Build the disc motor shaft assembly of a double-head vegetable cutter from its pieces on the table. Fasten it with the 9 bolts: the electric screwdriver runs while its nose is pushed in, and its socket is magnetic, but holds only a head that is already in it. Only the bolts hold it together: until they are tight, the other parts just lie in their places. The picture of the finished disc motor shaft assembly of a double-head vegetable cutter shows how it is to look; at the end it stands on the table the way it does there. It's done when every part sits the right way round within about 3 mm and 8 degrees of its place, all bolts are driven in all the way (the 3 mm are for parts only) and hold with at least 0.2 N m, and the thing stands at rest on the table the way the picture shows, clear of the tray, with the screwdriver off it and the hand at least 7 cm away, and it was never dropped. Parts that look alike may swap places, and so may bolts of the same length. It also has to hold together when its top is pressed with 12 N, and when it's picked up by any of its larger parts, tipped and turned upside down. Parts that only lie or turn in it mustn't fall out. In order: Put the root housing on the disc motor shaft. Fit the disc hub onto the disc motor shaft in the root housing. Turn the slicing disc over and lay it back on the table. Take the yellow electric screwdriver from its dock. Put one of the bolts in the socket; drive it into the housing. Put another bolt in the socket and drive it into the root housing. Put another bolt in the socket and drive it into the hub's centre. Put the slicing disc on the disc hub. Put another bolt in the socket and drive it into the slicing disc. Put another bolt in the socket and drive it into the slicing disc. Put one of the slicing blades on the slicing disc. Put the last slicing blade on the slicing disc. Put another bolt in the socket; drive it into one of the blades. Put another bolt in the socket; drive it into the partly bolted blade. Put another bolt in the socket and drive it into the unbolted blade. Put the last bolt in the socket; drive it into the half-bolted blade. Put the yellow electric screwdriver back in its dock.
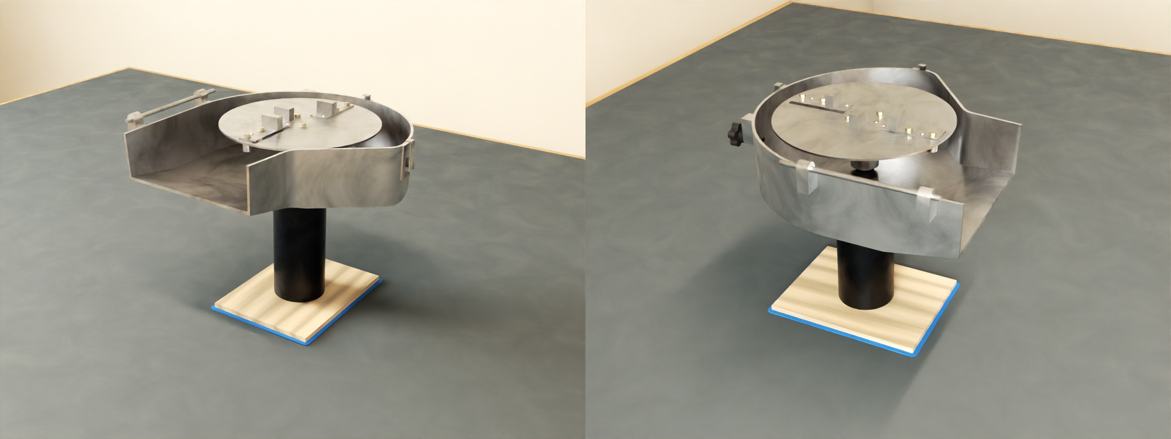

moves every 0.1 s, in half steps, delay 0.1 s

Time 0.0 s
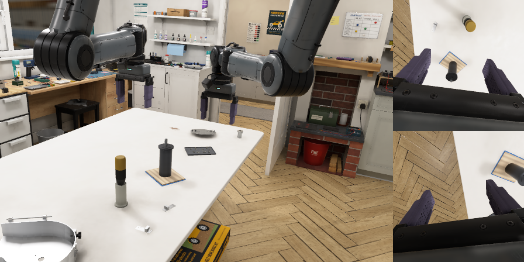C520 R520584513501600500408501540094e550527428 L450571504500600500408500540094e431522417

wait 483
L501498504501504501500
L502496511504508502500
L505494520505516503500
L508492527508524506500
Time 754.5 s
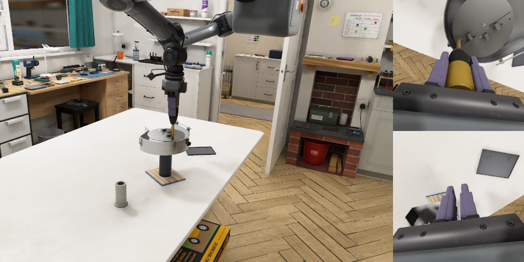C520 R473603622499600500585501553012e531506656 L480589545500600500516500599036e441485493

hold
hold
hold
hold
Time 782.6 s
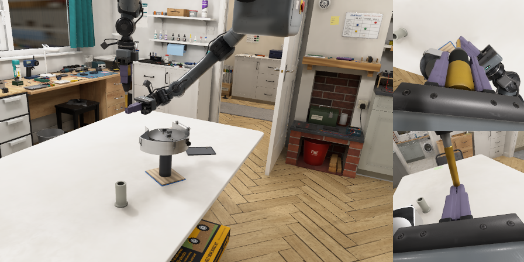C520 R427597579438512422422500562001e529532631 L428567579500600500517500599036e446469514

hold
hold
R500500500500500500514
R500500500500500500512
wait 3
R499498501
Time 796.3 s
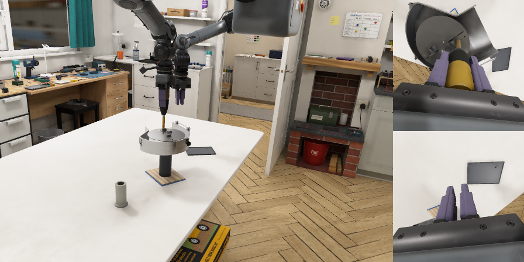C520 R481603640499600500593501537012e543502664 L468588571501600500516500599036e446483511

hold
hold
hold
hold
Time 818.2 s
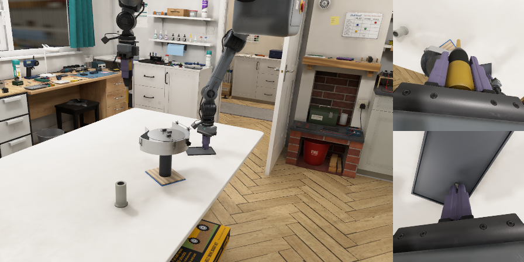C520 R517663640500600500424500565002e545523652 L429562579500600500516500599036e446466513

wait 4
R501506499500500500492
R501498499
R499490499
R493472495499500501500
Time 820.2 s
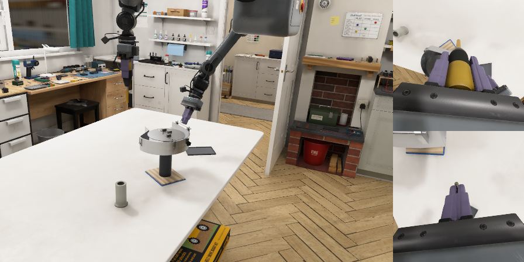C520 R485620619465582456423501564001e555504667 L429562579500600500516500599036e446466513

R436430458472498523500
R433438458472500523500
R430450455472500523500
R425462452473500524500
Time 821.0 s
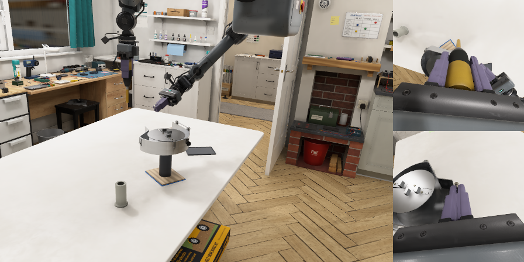C520 R453599598444540428421501562001e548513660 L429562579500600500516500599036e446466513

R418488450476502521500
R423490450479502519500
R432494451482500516500
R446498457488500511500
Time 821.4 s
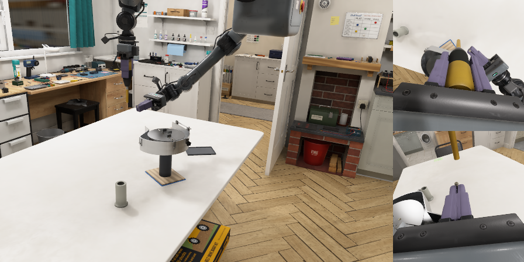C520 R436597587439518422421500562001e537526645 L429562579500600500516500599036e446466513

R460502464494502505500
R474504475497502503500
R484502482
R492500491
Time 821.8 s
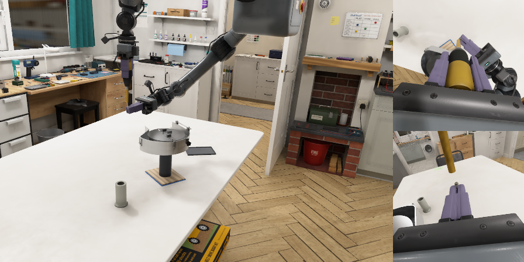C520 R428597580438511422421500562001e530532631 L429562579500600500516500599036e446466513

hold
hold
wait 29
L499504501
L497512503
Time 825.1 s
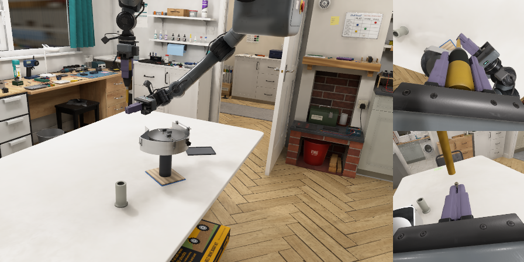C520 R427597579438511422422500562001e529532630 L429562579500600500516500599036e446466513

L497516503
L499514501
L497510500
L497508500
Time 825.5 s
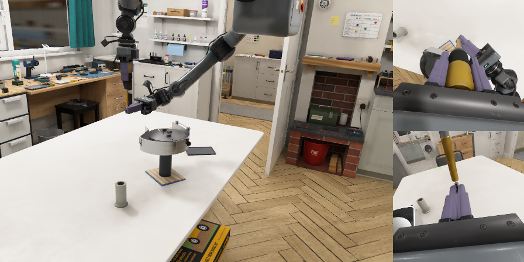C520 R427597579438511422422500562001e529532630 L428565579500600500516500599036e446468514

L499508501
L501508501
L500508500
L500510500
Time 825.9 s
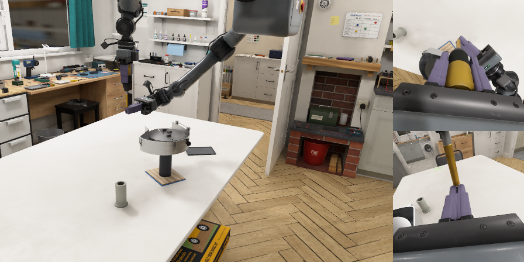C520 R427598579438512422422500562001e529532630 L428567580500600500516500599036e446470514

hold
hold
hold
hold
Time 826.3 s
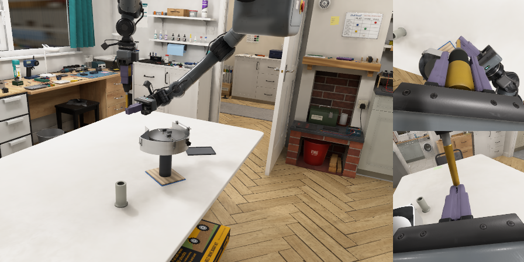C520 R427598579438512422422500562001e529532630 L428568580500600500516500599036e446470515

L500500500
L500496500
hold
L500500500
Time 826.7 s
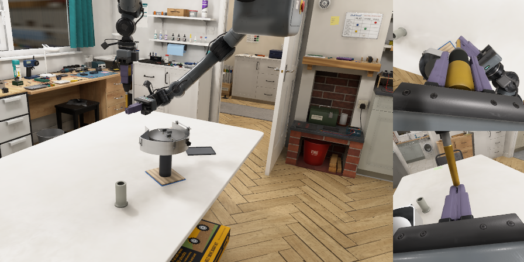C520 R427597579438512422422500562001e529532630 L428567580500600500516500599036e446470514

hold
hold
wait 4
R500498500500500500514
R500498500500500500511
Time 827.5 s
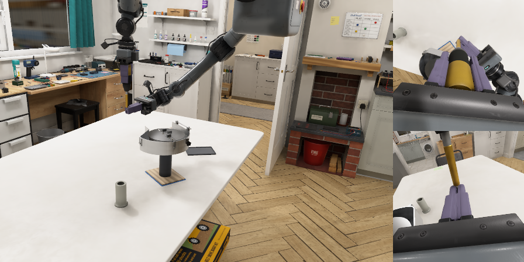C520 R427597579438512422422500562002e529532630 L428567579500600500516500599036e446470514

hold
hold
hold
R499502501
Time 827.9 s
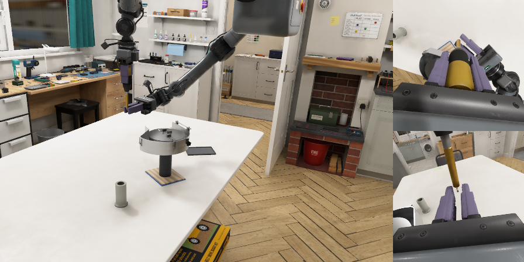C520 R427597579438512422422500562016e529532631 L428568579500600500516500599036e446470514

hold
hold
hold
hold
hold
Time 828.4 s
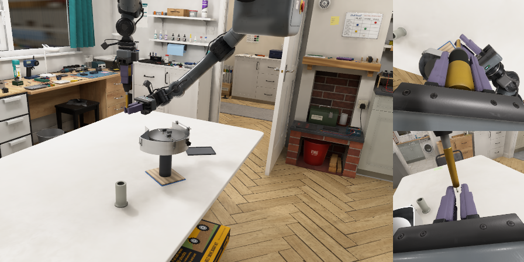C520 R427597579438512422422500562013e529532630 L428568579500600500516500599036e446470514

hold
hold
R500500500
hold
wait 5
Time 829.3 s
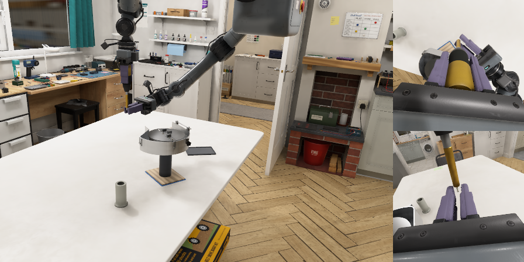C520 R427597579438512422422500562013e529532630 L428568579500600500516500599036e446470514

hold
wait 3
R501500501
R507498507
R513498515499500499500 L500496500
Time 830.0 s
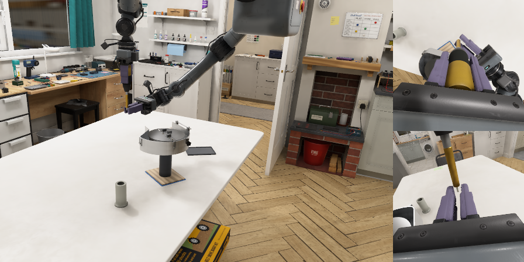C520 R427597579438512422422500562013e529532631 L428568579500600500516500599036e446470514

R521498527500500494500 L500490500
R528498537499502487500 L503484500
R534500547497506473500 L514484501
R543504551497508457500 L527490497
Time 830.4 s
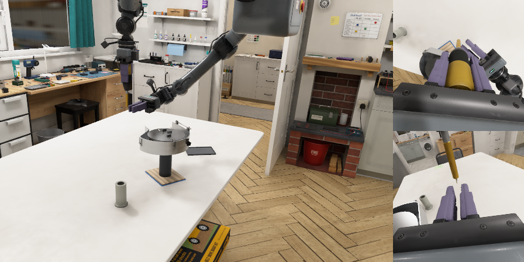C520 R432597585438514423422504563013e533530638 L429566579500600500516500599036e446469514

R547506552497512443500 L544496495
R547508552497518433500 L558504493500500497500
R547510552497524430500 L571518493
R548512554498528432500 L581526492
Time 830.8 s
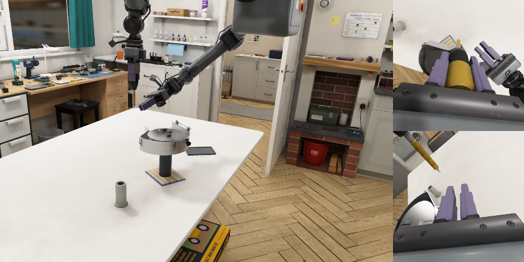C520 R441598596441538428438536570013e542520653 L438565578500600500516500599036e445468511

R549510555501532432500 L583528490e500514500
R548508556502536434500 L577530490
R548506556503542438500 L566532492
R552508558506546438500 L557534492
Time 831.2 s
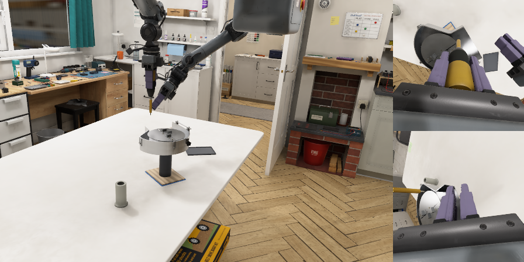C520 R452601609452566442482558580013e547510661 L456572577501600501516499599036e445472511

R551506557509548441500 L541530495
R546504558511552447500 L523524498
R551506559514554450500 L508518500
R552504558517556453500 L503510500
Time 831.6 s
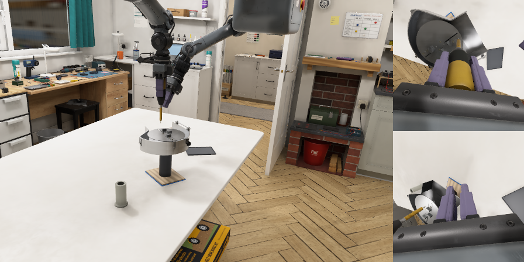C520 R464603622468587462538548579013e549504665 L465579575501600500516499599036e446478512

R548502556521558457500
R548502554522558462500e479492503 L499500499
R543502548523554469500 Le499496501
R536502540520544474500
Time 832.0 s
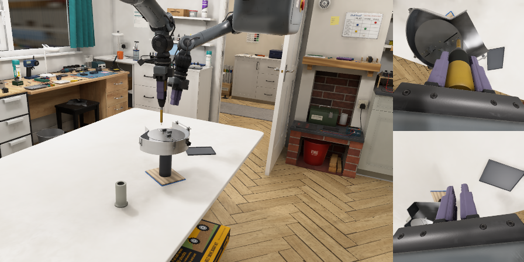C520 R476603636487598486580518557013e547502666 L466581575501600500516499599036e446480512

R523500525514530482500
R512500516509518489500
R507500507
hold
